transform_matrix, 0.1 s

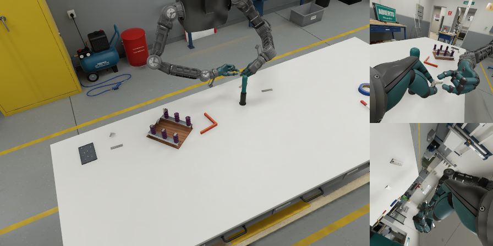R 367 93 181, 64 76 6, -76 64 -4, 8, tips 15 30 124, 15 63 125, 6 44 74, -10 40 66. L 392 121 175, -42 -56 -71, -76 65 -6, 5, tips 15 -32 124, 16 -59 126, 7 -45 63, -10 -43 56. Base. Camera 1788 -666 1340, -68 17 -71, 32 94 -8
right matrix: 0.067 -0.763 0.642 0.367 0.025 0.645 0.764 0.093 -0.997 -0.036 0.062 0.181; gripper: 0.008; thumb: 0.015 0.030 0.124; index: 0.015 0.063 0.125; middle: 0.006 0.044 0.074; ring: -0.010 0.040 0.066
left matrix: -0.491 -0.762 -0.423 0.392 -0.515 0.645 -0.564 0.121 0.702 -0.059 -0.709 0.175; gripper: 0.005; thumb: 0.015 -0.032 0.124; index: 0.016 -0.059 0.126; middle: 0.007 -0.045 0.063; ring: -0.010 -0.043 0.056
base: 0.000 0.000 0.000

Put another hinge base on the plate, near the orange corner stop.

right matrix: 0.067 -0.763 0.643 0.371 0.024 0.645 0.764 0.097 -0.997 -0.036 0.061 0.181; index: 0.015 0.064 0.126; middle: 0.006 0.044 0.075; ring: -0.010 0.041 0.066
left matrix: -0.491 -0.762 -0.423 0.392 -0.515 0.645 -0.565 0.120 0.703 -0.059 -0.709 0.175; gripper: 0.000; thumb: 0.016 -0.042 0.121; index: 0.017 -0.050 0.122
